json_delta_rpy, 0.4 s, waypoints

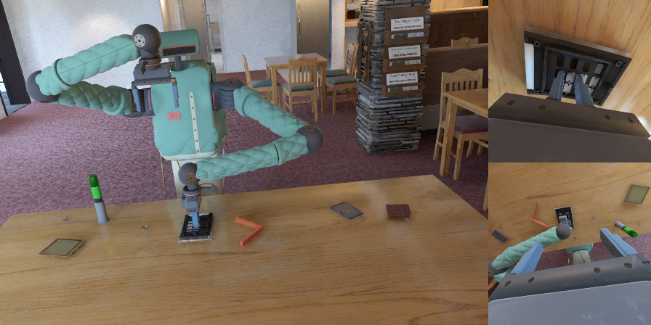R 752 -6 528, 0 0 -100, 0 -100 0, 110. L 657 52 27, 0 0 -100, 100 -6 0, 21. Base. Camera 2022 223 828, -92 2 -38, 6 100 -8

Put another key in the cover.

{"right": {"position": {"x": -8.5, "y": -14.3, "z": -29.5}, "rotation": {"roll": -0.2, "pitch": 0.1, "yaw": -2.8}}, "left": {"position": {"x": 0.6, "y": 11.5, "z": 16.1}, "rotation": {"roll": -0.1, "pitch": 0.3, "yaw": 1.3}, "grip": 0.17}}
